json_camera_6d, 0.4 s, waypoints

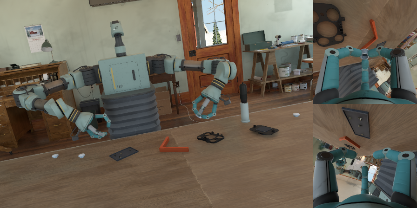R -232 133 1186, 85 48 23, -13 -22 97, 44, tips 0 -30 133, 26 15 132, -26 15 132. L 193 55 1146, -50 86 9, -25 -5 -97, 17, tips 0 16 132, 15 -8 132, -15 -8 132. Base. Camera 1247, -15 -96 -24
{"right": {"position": [-0.232, 0.133, 1.186], "rotation": [-0.513, 0.849, 0.123, -0.134, -0.220, 0.966], "gripper": 0.044, "thumb": [0.000, -0.030, 0.133], "index": [0.026, 0.015, 0.132], "middle": [-0.026, 0.015, 0.132]}, "left": {"position": [0.193, 0.055, 1.146], "rotation": [0.829, 0.507, -0.237, -0.248, -0.047, -0.968], "gripper": 0.017, "thumb": [0.000, 0.016, 0.132], "index": [0.015, -0.008, 0.132], "middle": [-0.015, -0.008, 0.132]}, "base": [0.000, 0.000, 0.000]}

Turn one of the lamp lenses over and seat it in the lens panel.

{"right": {"position": [-0.343, 0.164, 1.213], "rotation": [-0.771, 0.636, 0.037, -0.139, -0.224, 0.965], "gripper": 0.044, "thumb": [0.000, -0.029, 0.133], "index": [0.025, 0.015, 0.132], "middle": [-0.026, 0.015, 0.132]}, "left": {"position": [0.251, 0.085, 1.154], "rotation": [0.995, 0.096, -0.033, -0.048, 0.163, -0.985], "gripper": 0.015, "thumb": [0.000, 0.016, 0.131], "index": [0.013, -0.008, 0.131], "middle": [-0.014, -0.007, 0.131]}, "base": [0.000, -0.001, 0.000]}
